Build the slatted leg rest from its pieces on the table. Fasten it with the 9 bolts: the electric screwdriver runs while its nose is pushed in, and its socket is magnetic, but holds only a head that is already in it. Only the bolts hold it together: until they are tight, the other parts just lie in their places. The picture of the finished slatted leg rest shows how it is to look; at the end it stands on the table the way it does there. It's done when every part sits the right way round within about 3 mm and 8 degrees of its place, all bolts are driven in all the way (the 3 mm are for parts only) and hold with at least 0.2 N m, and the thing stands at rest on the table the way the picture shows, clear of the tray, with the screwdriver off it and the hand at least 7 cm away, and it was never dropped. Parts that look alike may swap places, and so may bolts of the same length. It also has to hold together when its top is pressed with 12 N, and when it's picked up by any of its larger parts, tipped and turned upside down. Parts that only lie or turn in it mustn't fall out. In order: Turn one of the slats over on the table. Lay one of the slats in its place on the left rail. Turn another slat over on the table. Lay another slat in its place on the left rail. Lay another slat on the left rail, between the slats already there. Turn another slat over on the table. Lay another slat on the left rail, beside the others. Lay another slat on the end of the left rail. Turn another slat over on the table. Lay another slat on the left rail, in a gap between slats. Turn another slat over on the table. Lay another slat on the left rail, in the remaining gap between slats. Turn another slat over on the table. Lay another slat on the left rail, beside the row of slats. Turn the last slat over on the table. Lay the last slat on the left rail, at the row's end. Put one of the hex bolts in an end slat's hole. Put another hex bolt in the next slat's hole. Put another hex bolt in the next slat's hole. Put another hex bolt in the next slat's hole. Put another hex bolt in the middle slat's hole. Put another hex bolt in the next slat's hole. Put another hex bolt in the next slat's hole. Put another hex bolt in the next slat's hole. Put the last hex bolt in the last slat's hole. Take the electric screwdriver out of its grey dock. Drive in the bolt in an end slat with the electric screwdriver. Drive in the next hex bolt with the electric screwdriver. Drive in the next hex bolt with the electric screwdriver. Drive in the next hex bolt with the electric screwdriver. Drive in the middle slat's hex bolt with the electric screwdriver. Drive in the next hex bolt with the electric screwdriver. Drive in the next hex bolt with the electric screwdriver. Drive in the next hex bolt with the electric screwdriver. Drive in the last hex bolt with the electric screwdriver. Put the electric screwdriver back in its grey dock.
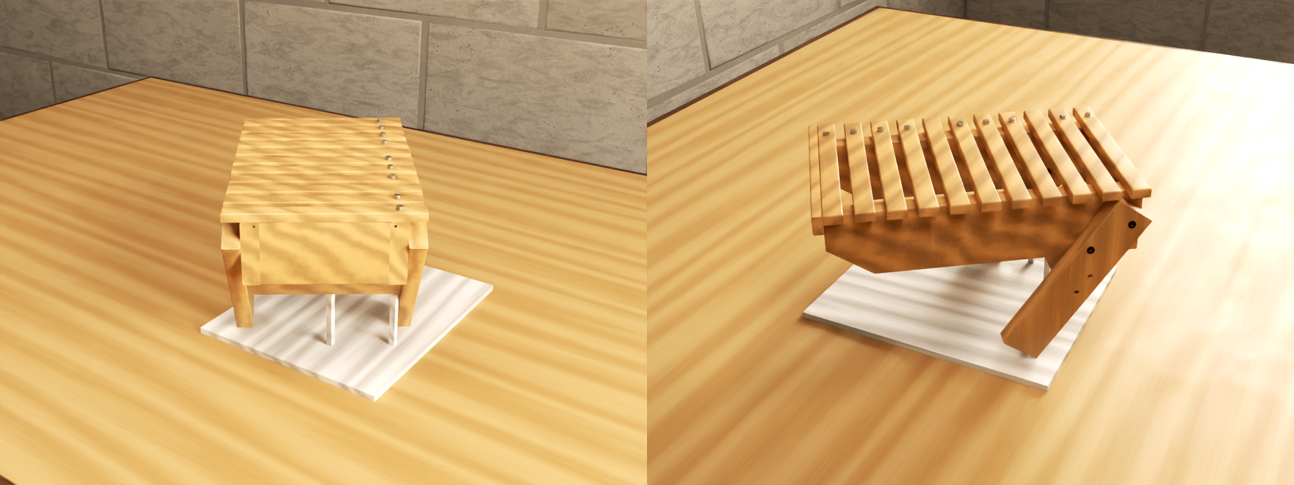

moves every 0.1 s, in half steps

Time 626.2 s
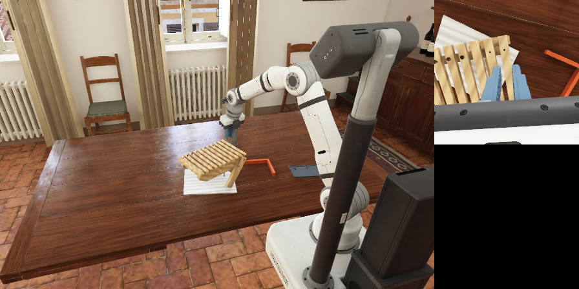C530 R516671556486598517583502556015e569573474

R595498523470514480500
R592502521471514483500
R594506515470514484500
R594504511470514484500
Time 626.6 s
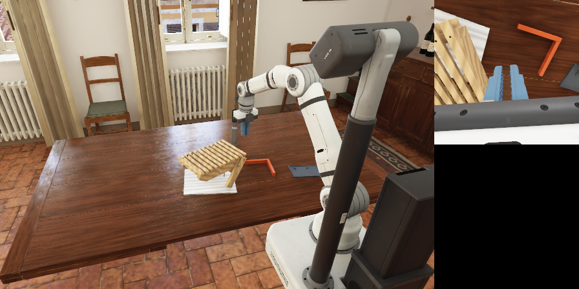C530 R536671560499600496588502547010e573577484

R594504508470514484500
R593504505468516486500
R593508505468516486500
R593512505467514488500
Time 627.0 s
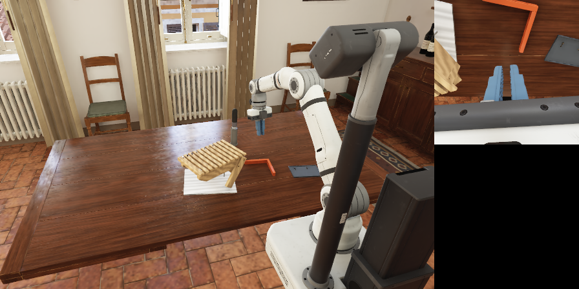C530 R556672562508596473593503536010e578584494

R593520505469514489500
R593530502468514490500
R588546494470512491500
R582562490471512493500
